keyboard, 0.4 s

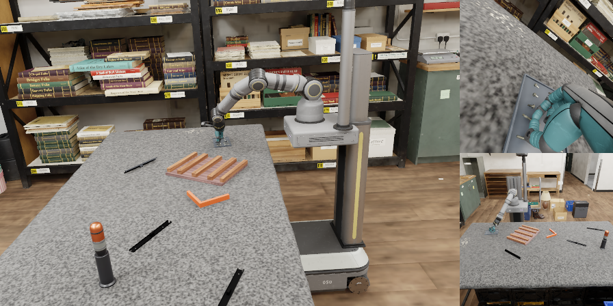R -105 738 2070, -12 99 -2, 25 5 97, 0, tips 15 34 90, 16 45 91, 5 36 58. Base. Camera 743, -2 36 93, 100 6 0

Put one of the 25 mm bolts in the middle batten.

> d8 r45 s1 k1 q1 l3
